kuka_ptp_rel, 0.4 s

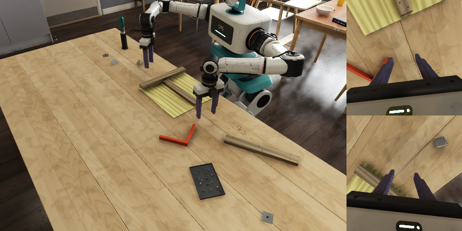R joints 99 36 -92 90 -83 92 -85, 505 -180 84, 1 0 -100, -67 -74 -1, 62. L joints 119 66 -119 109 -80 84 -50, 422 339 61, 0 0 -100, -100 0 0, 70. Torso joints 220. Base. Camera 950 1107 839, -32 -69 -65, -90 43 -1

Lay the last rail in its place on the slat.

L: PTP_REL {A1 0.91, A2 3.46, A3 0.01, A4 0.70, A5 -0.83, A6 1.67, A7 0.59}
L: GRIP(65.6)
